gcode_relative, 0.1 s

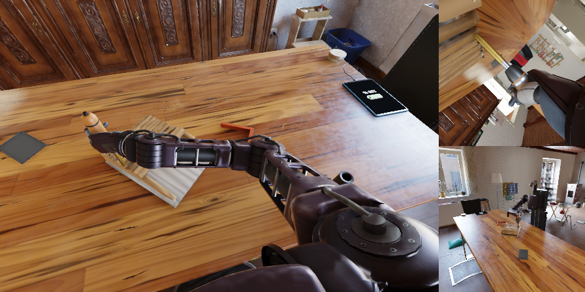R 569 107 187, 100 6 -8, -7 98 -19, 0, tips 16 58 95, 18 62 105, 4 35 103, -10 47 101, -23 56 92. Base. Head -24 53. Camera 118 -32 578, 55 -24 -80, -41 -91 0

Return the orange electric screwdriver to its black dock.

G4 P0
